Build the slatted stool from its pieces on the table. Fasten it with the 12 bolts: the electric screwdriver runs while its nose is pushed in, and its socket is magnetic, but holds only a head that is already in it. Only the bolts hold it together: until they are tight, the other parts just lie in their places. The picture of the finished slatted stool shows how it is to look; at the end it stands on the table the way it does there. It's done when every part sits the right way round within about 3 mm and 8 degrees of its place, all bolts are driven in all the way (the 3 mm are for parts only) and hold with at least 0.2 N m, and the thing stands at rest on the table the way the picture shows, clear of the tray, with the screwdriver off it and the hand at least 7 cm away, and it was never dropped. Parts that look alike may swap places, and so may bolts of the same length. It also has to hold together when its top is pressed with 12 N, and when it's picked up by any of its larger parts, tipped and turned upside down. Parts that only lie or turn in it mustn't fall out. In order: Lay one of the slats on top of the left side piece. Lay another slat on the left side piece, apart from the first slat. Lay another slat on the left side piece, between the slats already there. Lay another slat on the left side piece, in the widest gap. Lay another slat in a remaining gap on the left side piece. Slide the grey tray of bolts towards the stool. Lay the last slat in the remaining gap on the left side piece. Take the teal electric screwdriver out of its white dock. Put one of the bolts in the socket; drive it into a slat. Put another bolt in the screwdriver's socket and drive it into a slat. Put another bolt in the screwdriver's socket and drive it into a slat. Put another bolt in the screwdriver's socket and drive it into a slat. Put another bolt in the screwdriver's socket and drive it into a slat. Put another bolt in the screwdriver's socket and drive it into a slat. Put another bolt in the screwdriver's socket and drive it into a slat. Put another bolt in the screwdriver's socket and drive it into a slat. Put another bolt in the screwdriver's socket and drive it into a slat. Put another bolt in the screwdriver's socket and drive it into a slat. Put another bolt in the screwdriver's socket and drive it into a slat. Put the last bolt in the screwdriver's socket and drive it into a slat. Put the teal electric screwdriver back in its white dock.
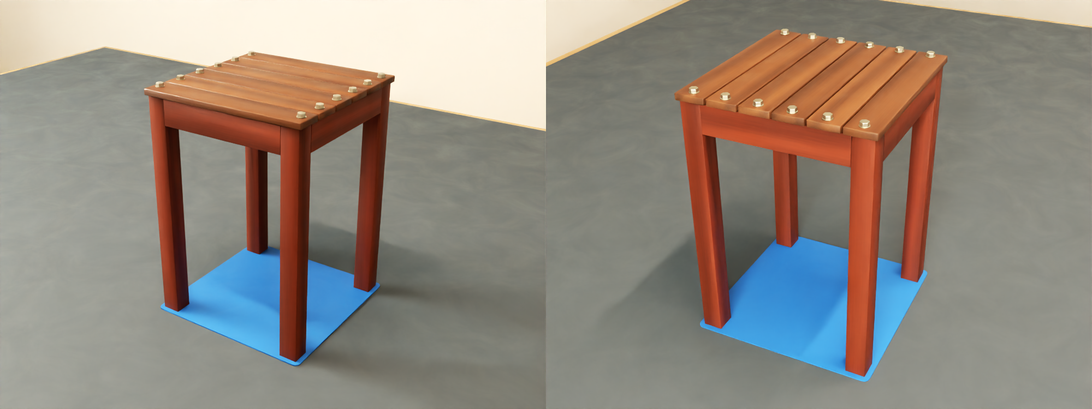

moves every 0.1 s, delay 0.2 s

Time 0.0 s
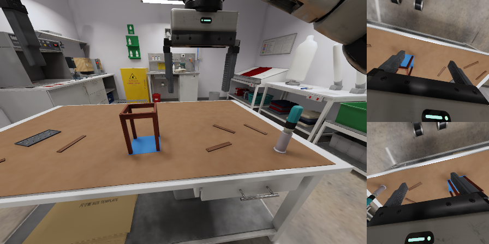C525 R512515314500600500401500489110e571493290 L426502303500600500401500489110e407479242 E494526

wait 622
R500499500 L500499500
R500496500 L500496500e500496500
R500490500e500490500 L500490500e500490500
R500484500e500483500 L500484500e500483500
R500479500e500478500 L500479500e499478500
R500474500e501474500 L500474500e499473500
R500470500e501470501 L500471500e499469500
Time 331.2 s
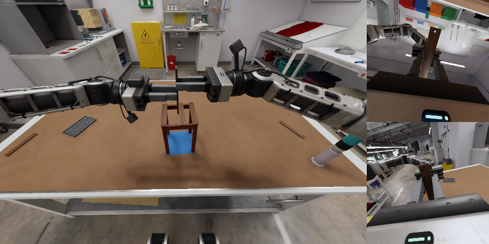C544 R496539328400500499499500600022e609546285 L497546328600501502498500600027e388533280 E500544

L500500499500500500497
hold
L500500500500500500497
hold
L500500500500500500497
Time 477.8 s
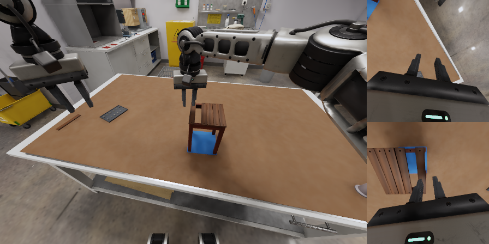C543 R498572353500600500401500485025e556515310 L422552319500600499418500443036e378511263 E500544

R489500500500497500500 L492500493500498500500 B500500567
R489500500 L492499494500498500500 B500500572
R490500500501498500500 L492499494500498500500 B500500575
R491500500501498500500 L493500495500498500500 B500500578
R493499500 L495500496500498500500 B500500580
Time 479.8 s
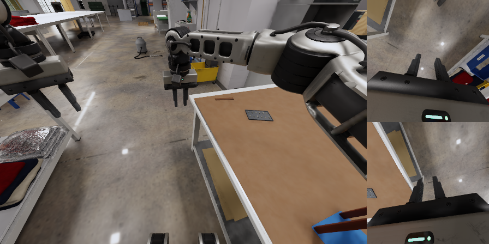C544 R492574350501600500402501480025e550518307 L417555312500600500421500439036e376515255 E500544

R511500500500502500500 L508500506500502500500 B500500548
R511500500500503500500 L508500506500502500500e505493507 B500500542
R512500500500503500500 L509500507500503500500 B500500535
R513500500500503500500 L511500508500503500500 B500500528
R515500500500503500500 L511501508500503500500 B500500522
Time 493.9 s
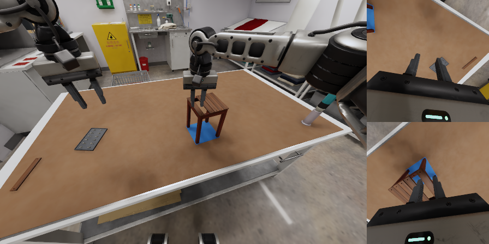C544 R513574352500600500400500497025e568518305 L432555327500600500412500453040e384511275 E500544

L482521509500490500514
L476527511500487500500
L472531512500485500514
L470533513500484500500
L470535513500483500515
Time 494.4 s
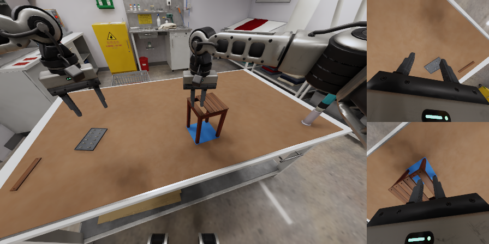C544 R513574352500600500400500497025e568518305 L420569333500600499424500434078e381517273 E500544

L470535513500483500500
L469535513501484500511
L468535514501484501500e500509501
L468535515500483501506
L468535516500483500500
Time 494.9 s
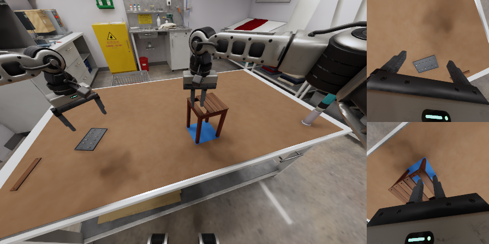C544 R513574352501600500400501497025e568519305 L405586339500600499446500416104e380524272 E500544

L469536515501483500500
L470536515501484500500
L471534516500484500500
L472532515500484500500
L473531514501485501500
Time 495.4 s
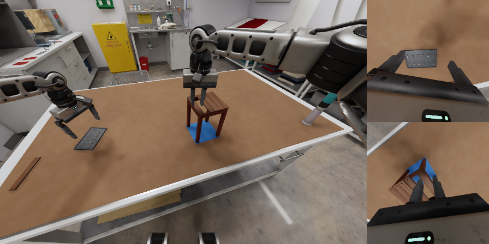C544 R511573351500600500400500496025e567518305 L387604344501600499476499403110e383530275 E500544

L476527512501487501500
L480522510500489500500
L487514507501483500500
L495506503501470500500
L499501501500461500500
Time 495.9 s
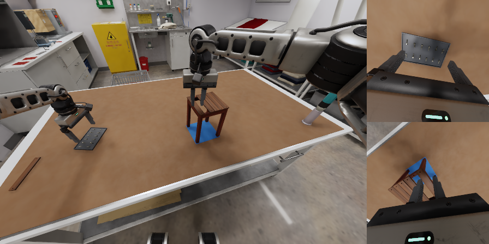C544 R511573351501600500400501496025e567518305 L375617350500600500503499400110e390539283 E500544

L501500500500458500500e502496502
L501500500500458501500
L500499500500458501500
L500500500500458500500
L500500500500458500500
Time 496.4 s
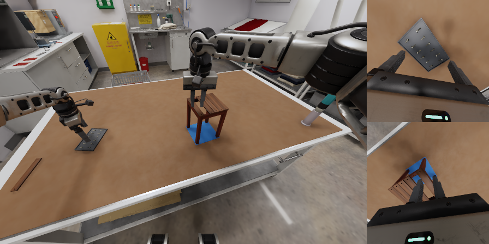C544 R513575352501600500400501497025e568519306 L377619353500600500575500434110e391540287 E500544

L500500500500458500500
L500499500500458500500
L500499500500469500500
L500500500500485500500
hold
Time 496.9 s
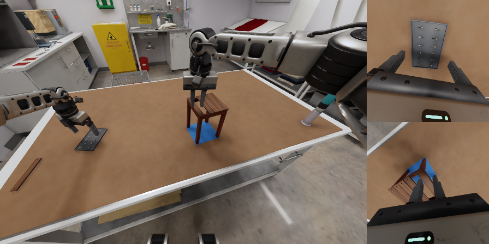C544 R513575352500600500400501497025e568519305 L377619353500600500600500493110e391539287 E500544

hold
hold
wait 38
L500502501
L499505501
L499509502
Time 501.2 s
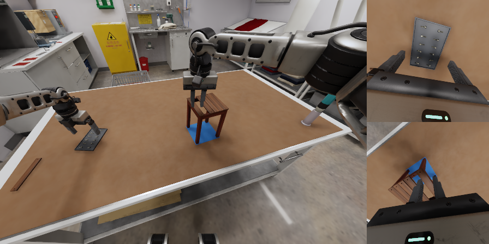C544 R513575352500600500400501497025e568519306 L377619354500600500600500496110e392539287 E500544

L499512503500501500500
L498514503
L498516503
L498515503
L499513502
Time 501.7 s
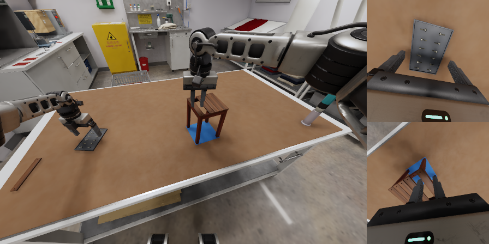C544 R513575352501600500400501497025e568519305 L376625355500600500600500495110e397545291 E500544

L499510500
L500507500
L500504500
hold
hold
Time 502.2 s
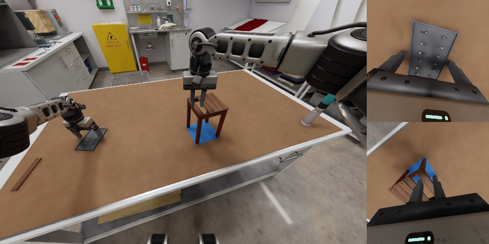C544 R513575352500600500400501497025e568519306 L376630355500600500600500495110e401550293 E500544

hold
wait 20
L500503500
L500506500
L500506500
hold
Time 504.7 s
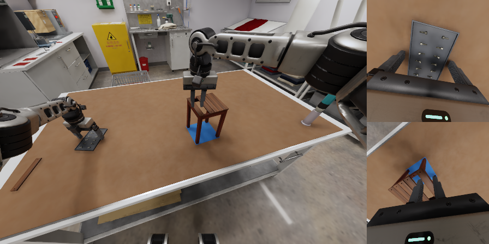C544 R513575352501600500400501497025e568519306 L376632355500600500600500495110e403551293 E500544

hold
hold
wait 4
L500500500500500500477
hold
hold
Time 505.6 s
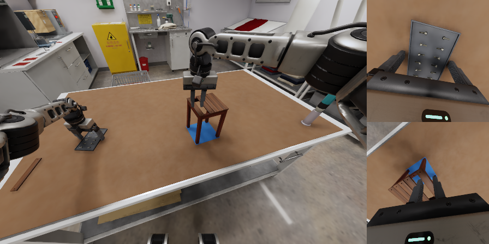C544 R513575352500600500400501497025e568519306 L376632355500600500600500495095e404552294 E500544

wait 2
L501500500
L503499499
L506499498
L510500498
L514499497
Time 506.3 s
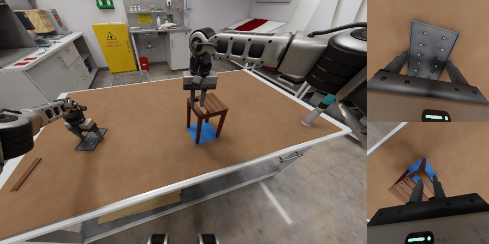C544 R513575352501600500400501497025e568519305 L376632355500600500600500496096e401550292 E500544

L519499496
L522499495
L525498494
L528498492
L529497492
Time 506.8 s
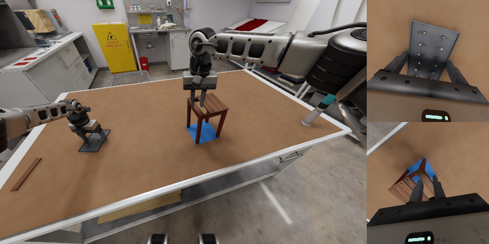C544 R513575352501600500400501497025e568519305 L384632352499600500600501496096e394545288 E500544

L530497492
L530497492
L529497491
L527497491
L527497491
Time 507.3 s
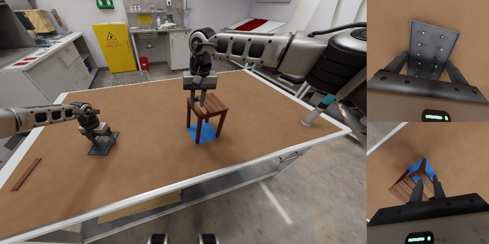C544 R513575352501600500400501497025e568519305 L399632348500600500600500496096e390541286 E500544

L527497492e500492502
L527497493
L526497493
L529497492
L527497493
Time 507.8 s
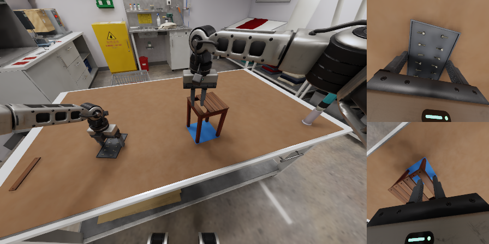C544 R511573351501600500400501496025e567518305 L411631340500600500600500497096e390537283 E500544

L526497493
L526497492
L527497491
L527497490
L526497491
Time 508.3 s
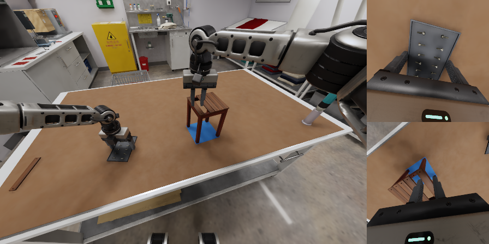C544 R511573350501600500400501496025e567518305 L425631336500600499600500497096e393536286 E500544

L527498492
L527498492
L528498491
L527498491e511497509
L528498491
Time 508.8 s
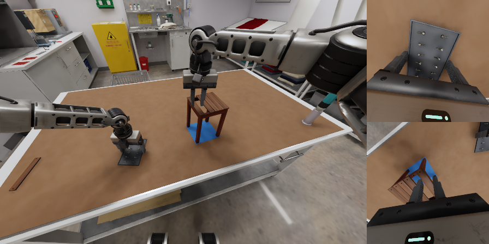C544 R511574350501600500400501496025e567518305 L439631332500600500600500497096e397536289 E500544

L527499492
L527499491
L526500491
L525500491
L522500492500500499500
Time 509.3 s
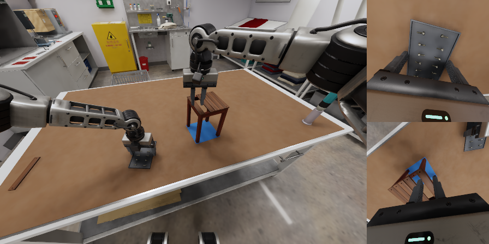C544 R511573351501600500400501496025e567518305 L453630328499600500600501498096e403535294 E500544

L519500493
L516500494
L516500495
L511500496
L506500498500500500514
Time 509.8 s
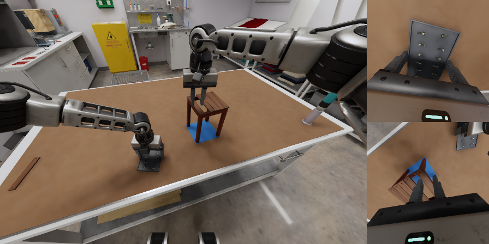C544 R511573351501600500400501496025e567518305 L462630325500600500600500498096e408536297 E500544

hold
L501500499
hold
hold
hold
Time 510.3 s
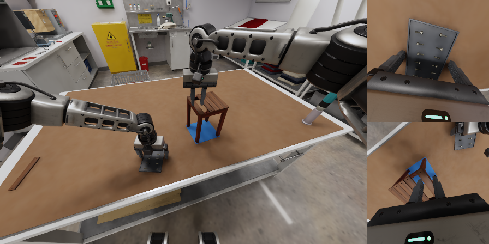C544 R511573351500600500400501495025e567518305 L463630325500600500600500498110e409536297 E500544

hold
L500499500
L500497500
L500493500
L500489500
L500485500
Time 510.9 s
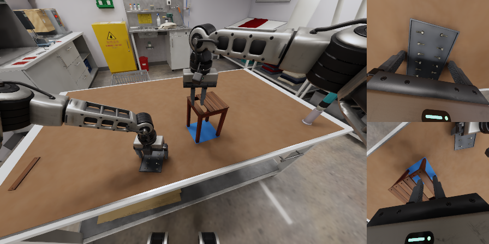C544 R511573351500600500400500496025e567518305 L463629325500600500600500498110e408536297 E500544

L500482499
L500482500e497487499
L500483500
L500485501
L501488500
